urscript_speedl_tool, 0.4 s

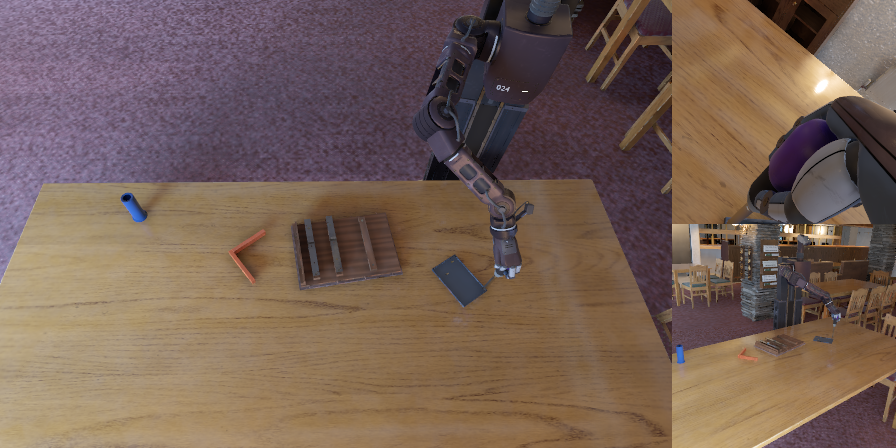R 481 1015 496, 17 99 3, 16 1 -99, 22, tips 13 21 104, 19 54 104, 5 57 104, -8 36 47, -18 35 43. Base. Camera 1180, 1 85 52, 100 -2 0

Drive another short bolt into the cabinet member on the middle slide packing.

speedl(in_tool([-0.021, 0.012, -0.009, 0.00, 0.13, 0.00]), a=5)
rq_move(231)
set_thumb([0.000, 0.000, 0.000])
set_index([0.000, 0.000, 0.000])
set_middle([0.000, 0.000, 0.000])
set_ring([0.000, 0.000, 0.000])
set_little([0.000, 0.000, 0.000])
set_base([0.000, 0.000, 0.000])
